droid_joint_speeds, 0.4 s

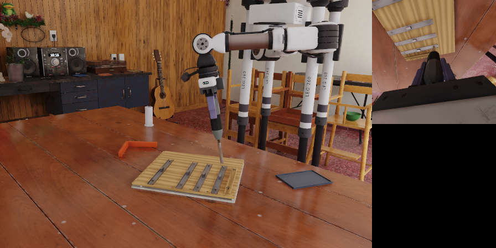R joints -56 96 92 116 -91 -97 7, 671 27 204, -4 21 -98, -92 -39 -4, 34. Torso joints 688. Base. Camera 1497 557 439, -76 -60 -27, -62 78 2

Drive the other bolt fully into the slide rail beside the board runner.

[0.44, 0.19, 0.32, -0.15, -0.04, -0.06, -0.24, 1.00, 0.004, 0.000, 0.000, 0.000]
